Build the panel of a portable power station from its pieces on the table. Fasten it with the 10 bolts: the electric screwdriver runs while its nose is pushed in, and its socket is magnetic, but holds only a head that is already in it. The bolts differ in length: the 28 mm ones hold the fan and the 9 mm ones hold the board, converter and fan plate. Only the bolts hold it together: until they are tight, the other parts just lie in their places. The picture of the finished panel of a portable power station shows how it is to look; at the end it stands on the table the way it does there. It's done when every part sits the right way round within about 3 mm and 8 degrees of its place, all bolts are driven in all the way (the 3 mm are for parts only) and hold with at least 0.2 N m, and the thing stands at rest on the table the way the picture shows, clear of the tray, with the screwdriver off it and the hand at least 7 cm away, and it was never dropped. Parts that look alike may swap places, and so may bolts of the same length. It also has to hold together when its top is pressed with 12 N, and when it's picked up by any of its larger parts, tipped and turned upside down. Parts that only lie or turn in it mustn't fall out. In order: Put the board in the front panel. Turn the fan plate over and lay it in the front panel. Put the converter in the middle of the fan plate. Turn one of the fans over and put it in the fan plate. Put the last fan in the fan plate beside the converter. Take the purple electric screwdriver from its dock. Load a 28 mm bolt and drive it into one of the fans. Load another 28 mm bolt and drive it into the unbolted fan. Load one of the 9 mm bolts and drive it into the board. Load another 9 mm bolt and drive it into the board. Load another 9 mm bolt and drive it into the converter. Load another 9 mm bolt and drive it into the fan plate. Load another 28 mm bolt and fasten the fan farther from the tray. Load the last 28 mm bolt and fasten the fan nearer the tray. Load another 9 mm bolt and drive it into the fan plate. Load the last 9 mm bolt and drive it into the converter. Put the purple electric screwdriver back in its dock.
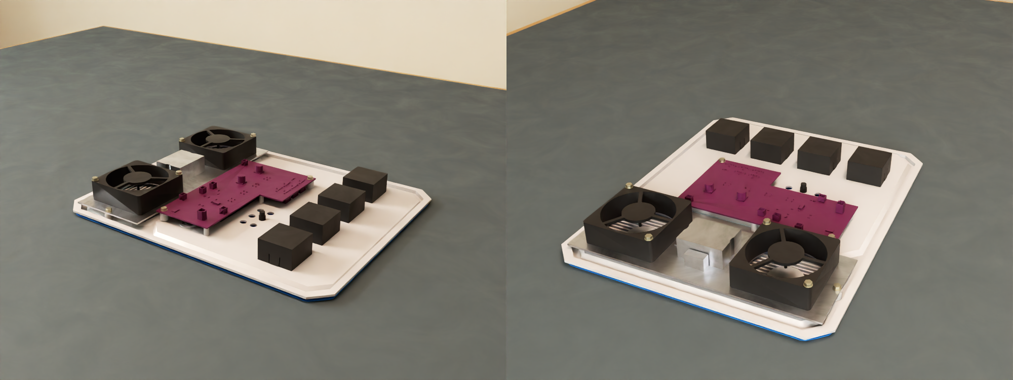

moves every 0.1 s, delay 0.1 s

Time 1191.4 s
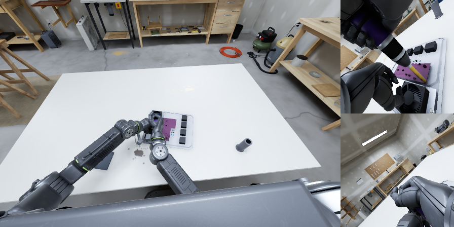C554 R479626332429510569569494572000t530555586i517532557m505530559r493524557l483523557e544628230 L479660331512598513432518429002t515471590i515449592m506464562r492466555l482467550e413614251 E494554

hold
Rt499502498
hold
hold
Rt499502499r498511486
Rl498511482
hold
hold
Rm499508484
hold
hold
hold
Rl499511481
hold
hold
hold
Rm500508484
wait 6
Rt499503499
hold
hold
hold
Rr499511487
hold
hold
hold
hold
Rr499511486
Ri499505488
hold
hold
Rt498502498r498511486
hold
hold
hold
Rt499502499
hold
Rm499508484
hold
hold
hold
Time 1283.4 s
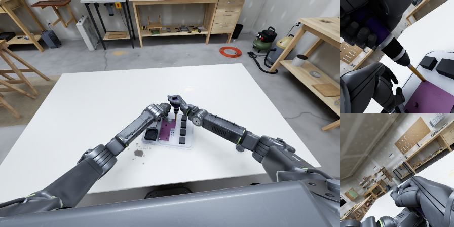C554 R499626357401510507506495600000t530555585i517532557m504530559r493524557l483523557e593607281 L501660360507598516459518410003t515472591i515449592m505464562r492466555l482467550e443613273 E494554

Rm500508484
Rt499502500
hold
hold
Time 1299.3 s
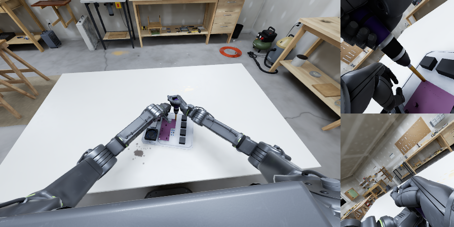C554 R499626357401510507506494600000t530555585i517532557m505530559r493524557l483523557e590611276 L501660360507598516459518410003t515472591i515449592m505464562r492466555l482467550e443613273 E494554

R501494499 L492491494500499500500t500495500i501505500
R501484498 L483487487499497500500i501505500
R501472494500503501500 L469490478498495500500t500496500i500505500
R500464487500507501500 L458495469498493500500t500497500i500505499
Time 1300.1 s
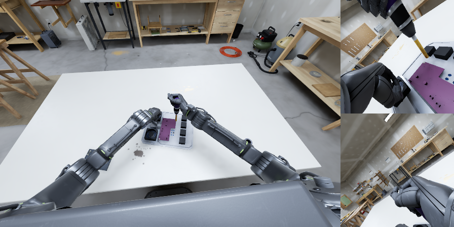C554 R500616349402509520520495598000t530555585i517532557m505530559r493524557l483523556e592614268 L484658347505599514469515406000t515466591i516456592m505463562r492466555l482467550e429617261 E494554

R508498455501527501500 L443504459497491500500t504480485i505519484l501500498
R508499455500528501500t498501499 L443504459497491500500m500500497l501500498
R509499455500528501500 L444504459497491500500m500500497r500500498l501499498
R509499456500526500500e441509417 L444504458497491501500t504481486r500500498l500500498
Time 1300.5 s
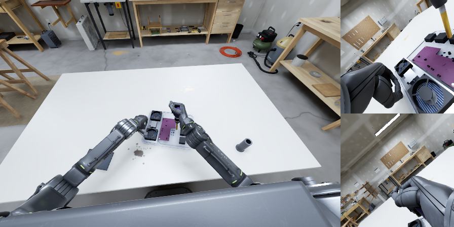C554 R502615337411508545545495589000t530555585i517532557m505530559r493524557l483523556e582626245 L467659335504599512478512403000t515465590i516458591m505463559r492466553l483467547e416616248 E494554

R509499461500524500500l499511482e452500430 L444504458496491501500m500500497r500500498l500500498
R508499467500520500500t499502499e465495447 L444504459496491501500r500500498l500500498
R506499475500515501500e476494463 L444504459496491501500m500500498r500500498
R505499481500511501500e484495475 L445504460497491501500m500500498r500500498l500500498
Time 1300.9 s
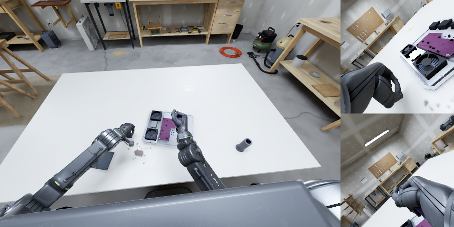C554 R506615327425508565565495576000t529555585i517532557m505530559r493524557l483523556e567628223 L450660323503600509487509401000t515465590i516458591m505463556r492466550l482467545e405612235 E494554

L445504460497491501500m500500498r500499498l500499498
L445504460497491501500m500499498e467461465
Ri499506490 L444503459497491501500
R500500498 L444503459497491501500r499499499l500499500
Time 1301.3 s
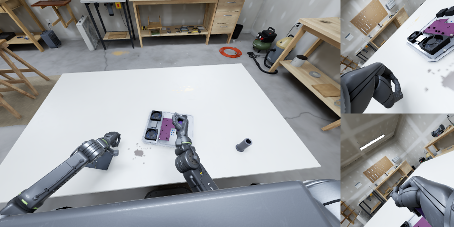C554 R507615323430508571571495571000t529555585i517532557m505530559r493524557l483523556e563626216 L432662311502600506497506400000t515465590i516458591m505463553r492465548l482466543e395602223 E494554

L444503460497491501500l500499500
L445502460497491501500
L446503461497491501500r500499499
Rt499502500 L450505463497492501500
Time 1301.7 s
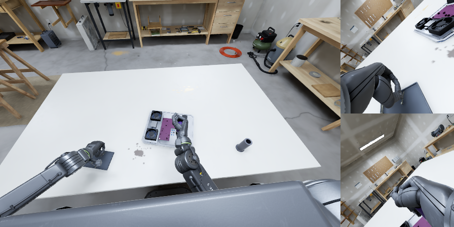C554 R507615323430507571571495571000t529555585i517532557m505530559r493524557l483523556e563626216 L415663298501600503507503400000t515465590i516458591m505462553r491465547l482465543e386588214 E494554

Ri500506490 L459512469497493501500
L469518477498495501500
Rr498510486 L482522486
L491520492
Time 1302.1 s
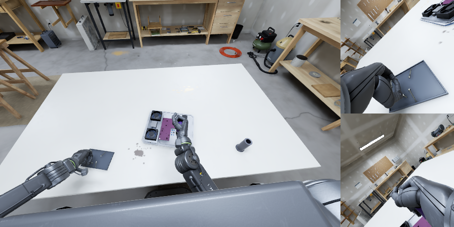C554 R507615323430507571571495571000t529555586i517532557m505530559r493524557l483523556e563626216 L402667289500600501513501401000t515465590i516458591m505462553r492464547l482465543e383578210 E494554

Rt499502498 L497514496500499500500
hold
Rl498511483
hold
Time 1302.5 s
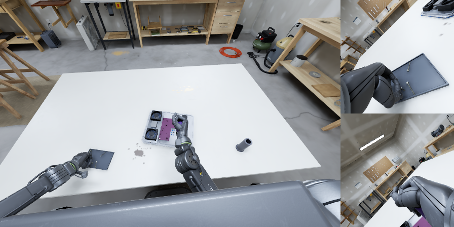C554 R507615323430508571571495571000t529555585i517532557m505530559r492524557l483523556e563626216 L401671288501600501515500401000t515465590i516458591m505462553r492464547l482465543e385581208 E494554

L501500499
hold
Rr499510486
hold
hold
Rl499511482
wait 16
Rr499510486
hold
hold
hold
hold
Rt500501499
hold
hold
hold
hold
L503502497
L507505494
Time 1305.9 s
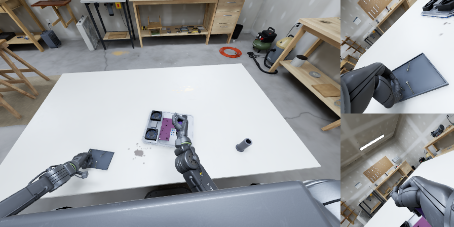C554 R507615323430508571571495571000t530555585i517532557m505530559r493524557l482524556e563626216 L401671288500600501515501401000t515465590i516458591m505462553r492464547l482465543e385582208 E494554

Ri500506491 L508507493
Rt499502500 L507507494
L504507497
Rl499511482 L502506498
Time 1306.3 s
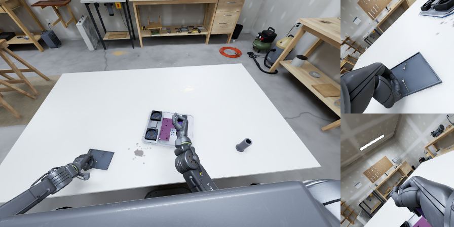C554 R507615323430508571571495571000t530555585i517532557m505530559r493524557l482524556e563626216 L402673286500600501515500401000t515465590i516458591m505462553r492464547l482465543e386584206 E494554

L501505499
L501504499
L502502499
L503501500
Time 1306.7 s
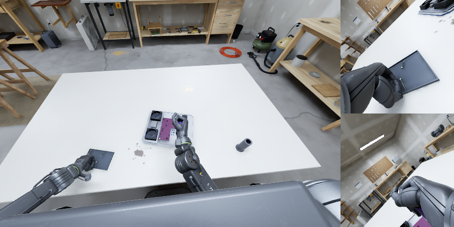C554 R507615323430508571571495571000t530555586i517532557m505530559r493524557l482524556e563626216 L403675286500600501515501401000t515465590i516458591m505462553r492464547l482465543e387585206 E494554

L504500500
L504500500
Rt498502498 L504499500
L504499500
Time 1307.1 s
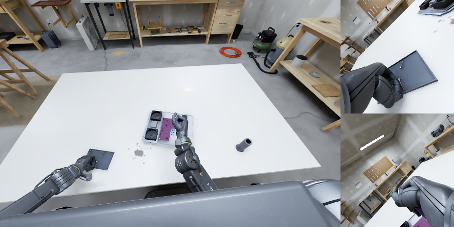C554 R507615323430508571571495571000t530555586i517532557m505530559r493524557l482524556e563626216 L403676286500600501515500401000t515465590i516458591m505462553r492464547l482465543e388586206 E494554

L504499500
L505499500
L506499500
L506499501
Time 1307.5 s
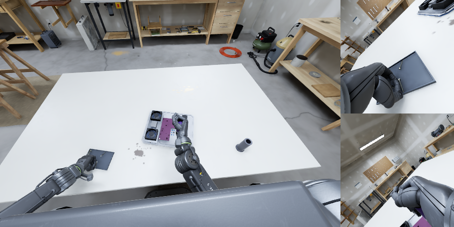C554 R507615323430508571571495571000t529555585i517532557m505530559r493524557l482524556e563626216 L404676286500600501515500401000t515465590i516458591m505462553r492464547l482465543e388587206 E494554

L507499501
L507500501
Rt499501500 L506500500
hold
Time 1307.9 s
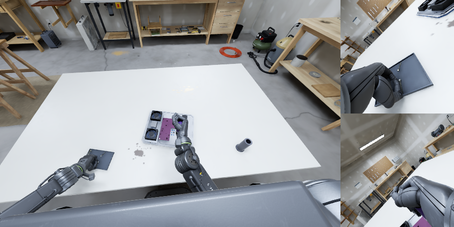C554 R507615323430508571571495571000t529555585i517532557m505530559r493524557l482524556e563626216 L406676286500600501515501401000t515465590i516458591m505462553r492464547l482465543e388588206 E494554

Ri500506490 L501495499t503484489i504515488m500500501r500500501
L498488499t501494495i501504495m500501504r500502503l500500502e492487503
L496483498t500505500i499494500m500501508r500503505l501502506
L494482498t500507501i499491501m500501505r500501505l501502506
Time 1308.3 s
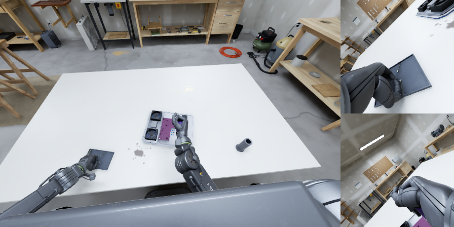C554 R507615323430508571571495571000t530555586i517532557m505530559r493524557l482524556e563626216 L407675286500600501515501401000t515465590i516458591m505463554r492464548l482465543e388587206 E494554

L495485498r500500503
Rl498511482 Lm500500502r500500502l500501502
Lr500500502
Lt500501500
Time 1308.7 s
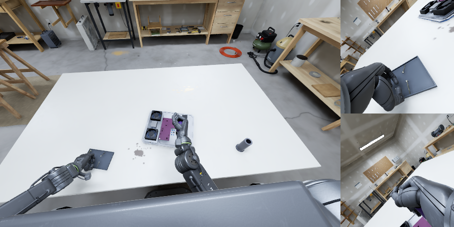C554 R507615323430507571571495571000t530555586i517532557m505530559r493524557l482524556e563626216 L405670286500600501515501401001t514471590i515449592m505464559r492466553l482467549e385581206 E494554

Lm500500502r500500502l500500501
hold
hold
Rt499501499
hold
hold
hold
hold
Rm500507484l499511481
hold
hold
hold
hold
hold
hold
Rt499502499
hold
hold
Rm499507484
hold
Rl499511482
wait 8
Rm500507484
hold
Rt500501500
hold
hold
hold
hold
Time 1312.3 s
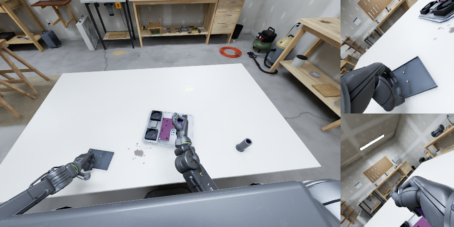C554 R507615323430508571571495571000t530555585i517532557m505530559r492524557l482523556e563626216 L405670286500600501515501401003t514472590i515449592m505464562r492466555l482467550e385581206 E494554

Rt499502499
hold
Rr498510486
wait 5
Rl498511482
Rt498502498
hold
L501495499500498500500
Rl499511482 L501487499501495499500
Rr499511486 L501485498502490498500
L501487497502484496500
Rt499501500 L502492497503480495500
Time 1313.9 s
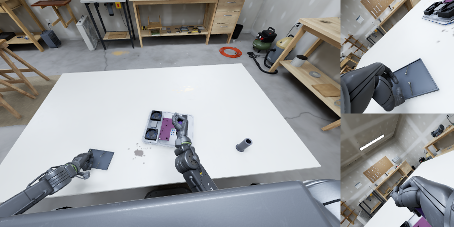C554 R507615323430508571571495571000t529555585i517532557m505530559r492524557l482523556e563626216 L405666286502600502520501402003t514472590i515449592m505464562r492466555l482467550e385580205 E494554

L502495496503477495500
L502497496504476495500e520523479
L502498496504476495500
L502498496504475495500
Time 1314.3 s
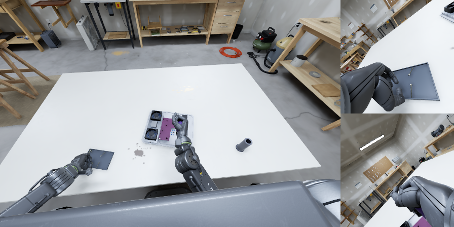C554 R507615323430508571571495571000t529555585i517532557m505530559r493524557l482523556e563626216 L405665285507600506543502410003t514472590i515449592m505464562r492466555l482467550e389585199 E494554

L503498496504475495500
L503497496504475495500
L503497497504476495500
L503498497504476495500
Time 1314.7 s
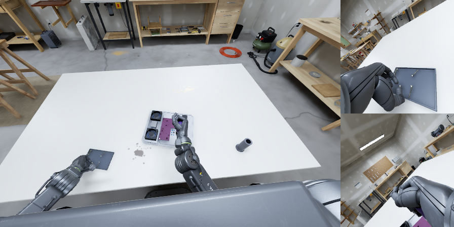C554 R507615323430508571571495571000t529555585i517532557m505530559r493524557l482523556e563626216 L406665284510599512565503424003t514472590i515449592m505464562r492466555l482467550e397593194 E494554

L503498497504476495500
L503504497503478495500e526522494
L503511497503482496500
L502518498502487497500
